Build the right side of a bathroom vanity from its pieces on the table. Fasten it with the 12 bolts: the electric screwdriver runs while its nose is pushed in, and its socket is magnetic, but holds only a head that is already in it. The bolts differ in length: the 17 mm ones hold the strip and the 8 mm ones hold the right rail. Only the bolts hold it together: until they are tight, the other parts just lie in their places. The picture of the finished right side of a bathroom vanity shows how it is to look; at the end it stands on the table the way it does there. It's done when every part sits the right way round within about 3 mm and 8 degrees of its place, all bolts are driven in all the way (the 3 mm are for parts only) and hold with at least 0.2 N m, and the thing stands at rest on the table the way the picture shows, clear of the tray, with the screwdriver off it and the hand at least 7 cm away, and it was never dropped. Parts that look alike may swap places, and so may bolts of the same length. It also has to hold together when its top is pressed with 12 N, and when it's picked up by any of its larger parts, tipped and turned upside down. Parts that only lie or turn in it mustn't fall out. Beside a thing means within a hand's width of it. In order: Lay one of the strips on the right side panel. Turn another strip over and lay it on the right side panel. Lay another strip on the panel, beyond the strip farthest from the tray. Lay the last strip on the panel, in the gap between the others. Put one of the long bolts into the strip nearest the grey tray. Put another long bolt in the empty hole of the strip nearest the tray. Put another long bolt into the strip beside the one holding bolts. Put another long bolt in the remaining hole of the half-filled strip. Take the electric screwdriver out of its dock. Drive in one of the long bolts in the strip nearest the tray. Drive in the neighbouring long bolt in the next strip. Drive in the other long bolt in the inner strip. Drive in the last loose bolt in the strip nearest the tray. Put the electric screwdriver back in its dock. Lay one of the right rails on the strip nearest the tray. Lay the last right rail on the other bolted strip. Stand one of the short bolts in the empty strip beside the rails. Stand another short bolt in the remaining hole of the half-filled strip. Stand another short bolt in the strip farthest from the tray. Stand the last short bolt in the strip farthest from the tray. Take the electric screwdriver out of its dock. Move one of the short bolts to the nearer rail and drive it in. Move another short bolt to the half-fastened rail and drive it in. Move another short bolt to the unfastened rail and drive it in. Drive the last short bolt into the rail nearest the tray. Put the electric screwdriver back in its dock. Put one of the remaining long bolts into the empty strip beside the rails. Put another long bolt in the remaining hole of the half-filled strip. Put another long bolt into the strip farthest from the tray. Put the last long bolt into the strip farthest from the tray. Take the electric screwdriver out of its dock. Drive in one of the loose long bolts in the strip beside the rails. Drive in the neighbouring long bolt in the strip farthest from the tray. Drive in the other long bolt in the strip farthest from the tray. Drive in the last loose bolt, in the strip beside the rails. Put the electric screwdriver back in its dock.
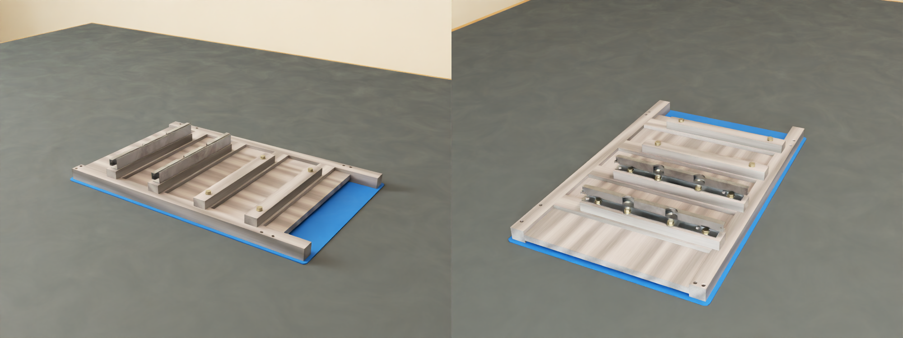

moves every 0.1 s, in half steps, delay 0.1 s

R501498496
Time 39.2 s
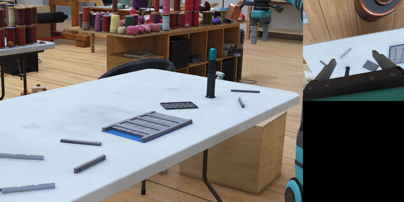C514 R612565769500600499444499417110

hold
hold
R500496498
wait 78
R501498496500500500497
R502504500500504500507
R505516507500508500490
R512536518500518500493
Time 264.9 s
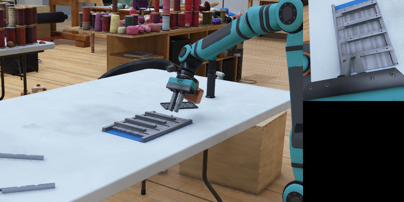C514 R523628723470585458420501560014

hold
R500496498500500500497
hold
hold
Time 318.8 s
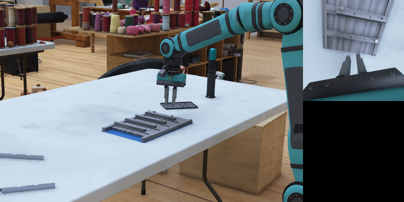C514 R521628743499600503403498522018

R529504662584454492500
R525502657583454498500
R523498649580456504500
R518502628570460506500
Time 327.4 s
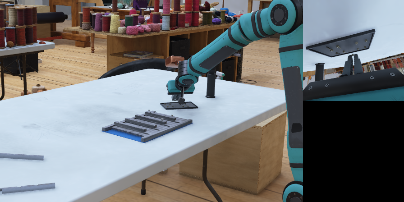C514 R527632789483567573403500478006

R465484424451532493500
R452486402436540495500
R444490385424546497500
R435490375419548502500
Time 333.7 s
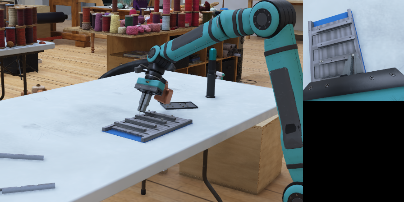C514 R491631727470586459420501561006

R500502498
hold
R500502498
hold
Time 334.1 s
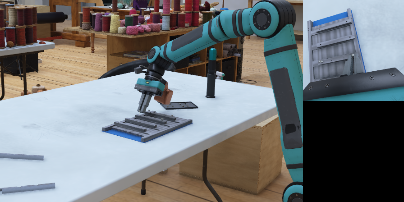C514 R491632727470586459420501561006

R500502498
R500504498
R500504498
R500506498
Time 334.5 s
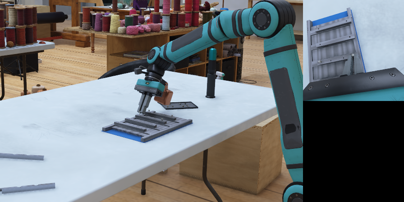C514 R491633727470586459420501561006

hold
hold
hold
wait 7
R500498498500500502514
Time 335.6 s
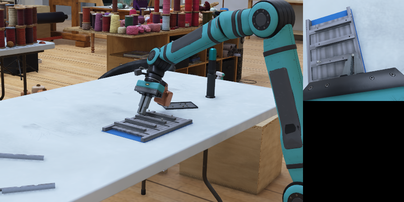C514 R491633727470586459420501561006

R500498498500500502504
hold
R502498498500500500500
hold
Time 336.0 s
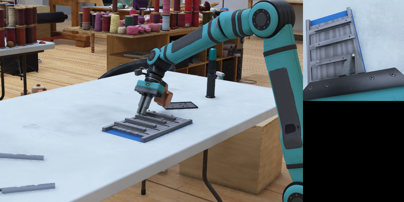C514 R491634727469585458420501561010

hold
R500496498
R500488498
R500480498500500500504
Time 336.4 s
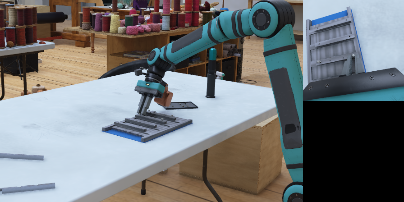C514 R491634727469586458420501561010

R500470498
R500466498500500500503
R500470498
R500476498
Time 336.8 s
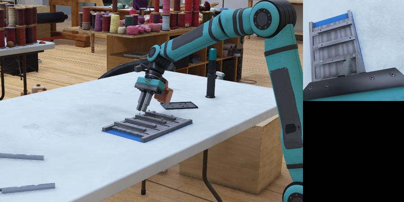C514 R491630727469586458420501561015

hold
hold
hold
hold
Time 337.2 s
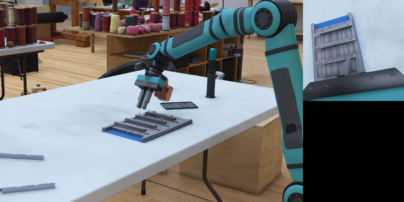C514 R491628727469586458420501561015

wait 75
R502488500
R506472503502496500500
R518454517502484498504
R537446538507466497500
R556442561509448495504
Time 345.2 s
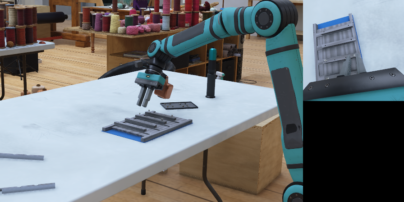C514 R492624728470586458419501559019

R573440581511432496500
R583438593513424494503
R588440600515418496500
R592440602514416498504
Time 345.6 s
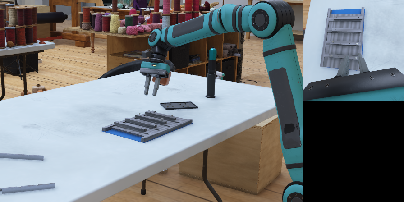C514 R501616739486589456405500531026

R590440604514414500500
R590440606514414502504
R590442606516414504500
R587444608515414506504
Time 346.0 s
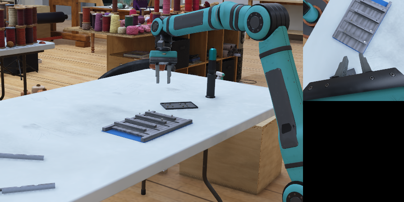C514 R515606755504592461401498486034

R587446610515414508500
R587446610513414510504
R587448612513414510500
R587448612511412510504
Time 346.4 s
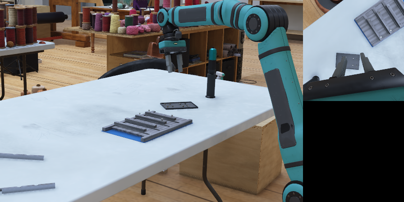C514 R528598773515595472418496443042

R587448612510412512500
R587448612510412512504
R587450612510412514500
R585452612510412514504
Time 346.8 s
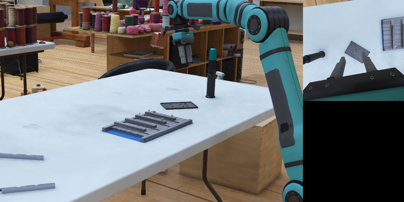C514 R541591790518597485453495412050

R583454609508412515500
R583456609506412515504
R583456609502412514500
R582456605500412514504
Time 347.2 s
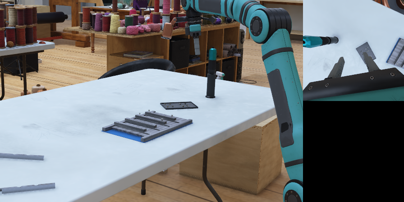C514 R554584808513599496499496400058

R576458600498416514500
R569462591496424514500
R561466578494434511500
R548474560495448507500
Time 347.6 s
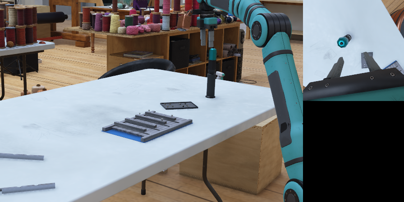C514 R565577825505600499544497410062

R533480539497464506500
R521488523498478502506
hold
R506496503500494500496
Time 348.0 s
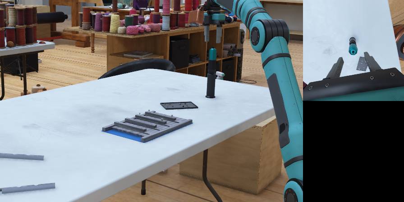C514 R572574833501600497564497423068

hold
hold
hold
hold
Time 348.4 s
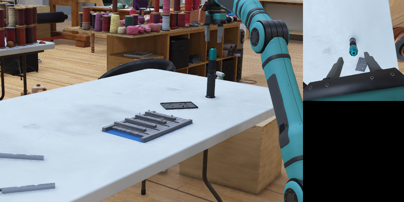C514 R572574834501600497566497425064

hold
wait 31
R500498498500500500503
R500504498500492500500
R501512496500480500491
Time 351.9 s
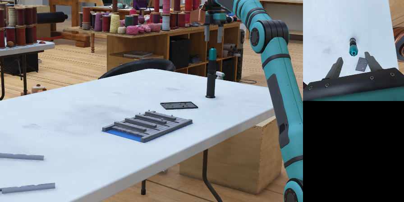C514 R572574834501600497566497425067

R501526496502462500500
R503538496502448500487
R503554496502448500500
R503564496500454500500
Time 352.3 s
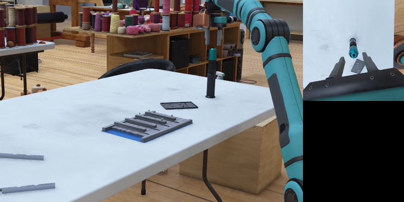C514 R572579834501600498580498440054

R501570496500470500500
R501572496500484500495
R501570496
R501566496
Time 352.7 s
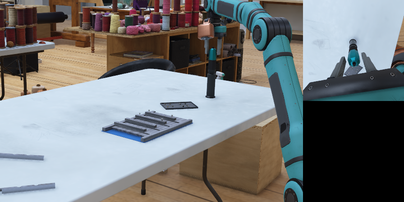C514 R572590834502600498589498454049

R501552496
R501538496
R501520496
R501508496502500500460
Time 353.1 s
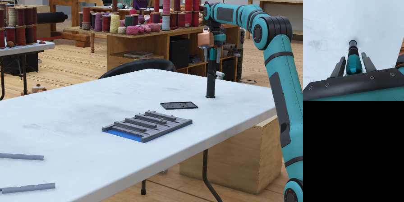C514 R573599833502600498589498454049

R500500498502500500460
R500498498502500500460
R500498498500500500490
R500496498500500500490
R500496498500500500490
hold
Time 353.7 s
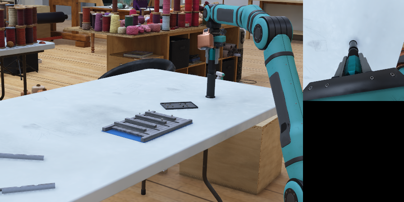C514 R572600833502600499589498454033

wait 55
R501486496
R502470498
R502446498
R502420498
R500404498
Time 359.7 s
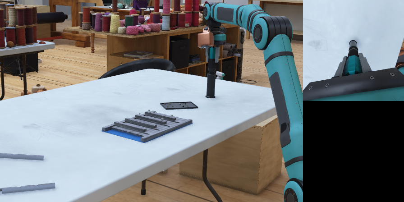C514 R573597834501600499589498454033

R500394498
R500390498
R501390496
R490398482
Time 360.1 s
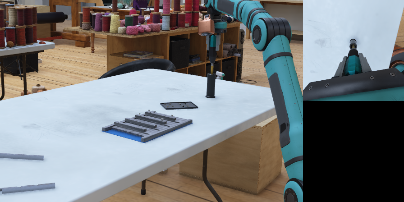C514 R573582834501600499589498454033

R475412462
R453440434500502500500
R434470411500504500500
R422492396500506500500
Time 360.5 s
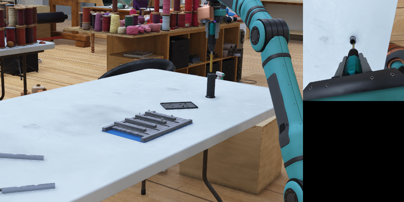C514 R570569830501600499589498454033

R417504389500506500500
R414506386500506500500
R412508384500506500500
R412508384500506502500
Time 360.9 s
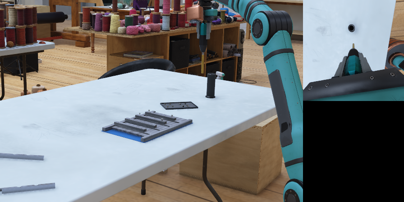C514 R557569813502600499587498451033

R414508384500506502500
R414510384
R416510385500504500500
R414508384500506500500
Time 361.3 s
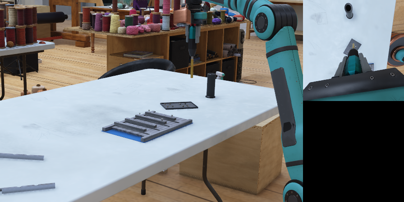C514 R544571796502600499585498448033

R414508384
R412508384498506502500
R412510384498506502500
R410510384498506502500
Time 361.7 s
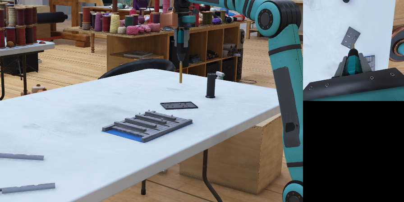C514 R530573778502600499584498446033

R412510384500506502500
R412510384500506500500
R412510384
R414510384500506500500
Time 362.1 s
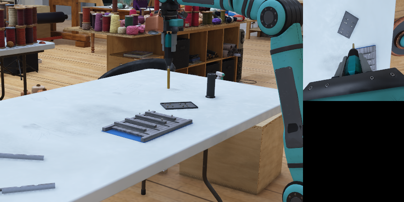C514 R517576760502600499582497443033

R416510387
R426520398500506502500
R438534414
R458546441
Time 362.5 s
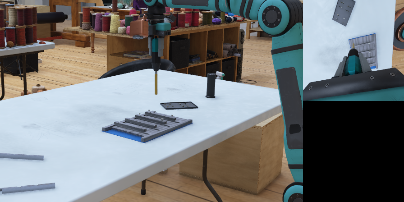C514 R504579743503600499580497440033

R477552466
R490544484
R499532494
hold
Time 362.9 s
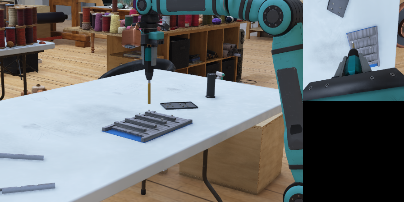C514 R498587736502600499580498439033

R502506498
hold
hold
hold
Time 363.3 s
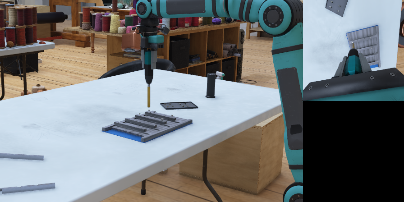C514 R498589736502600499580498439033

R500494498
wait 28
R503498505
R503502510
R504508515
R502510512
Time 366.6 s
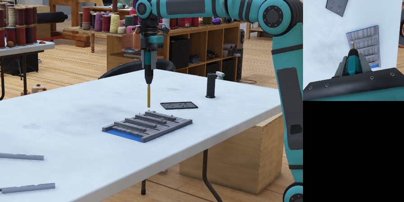C514 R498590736502600499580498439033

hold
R502502502
hold
hold
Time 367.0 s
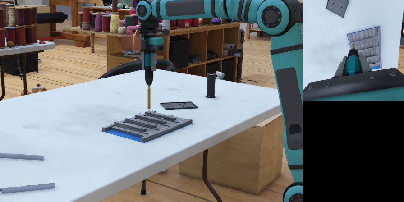C514 R498591738502600499580498439033

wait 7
R500498498
R500500498
R500504498
R500504498
